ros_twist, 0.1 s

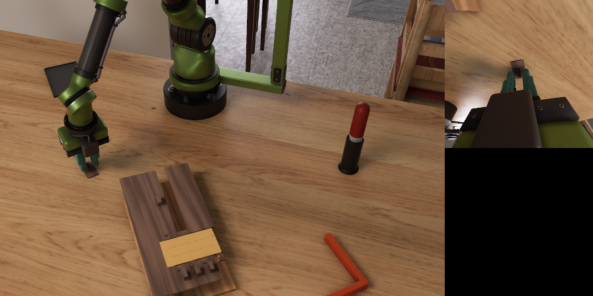R 328 -147 29, -13 -16 -98, 76 -65 0, 20. Camera 1050 395 856, -70 -21 -68, -29 96 1

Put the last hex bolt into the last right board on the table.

twist: {linear: {x: -0.036, y: -0.027, z: 0.049}, angular: {x: -0.03, y: -0.06, z: -0.41}}
gripper: {position: 0.020}
